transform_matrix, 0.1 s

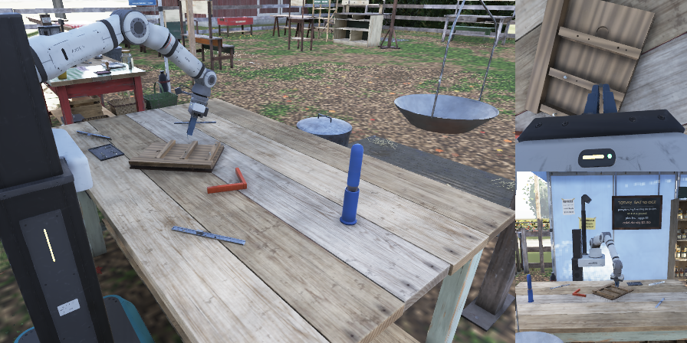R 265 -586 88, 1 38 -93, 94 -33 -13, 6. Base. Camera -1012 9 578, 73 -53 -44, -59 -81 0
matrix: 0.354 0.935 0.008 0.265 0.865 -0.330 0.378 -0.586 0.356 -0.127 -0.926 0.088; gripper: 0.006
base: 0.000 0.000 0.000

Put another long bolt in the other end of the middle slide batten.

matrix: 0.313 0.945 0.099 0.257 0.870 -0.327 0.368 -0.598 0.381 -0.029 -0.924 0.082; gripper: 0.000
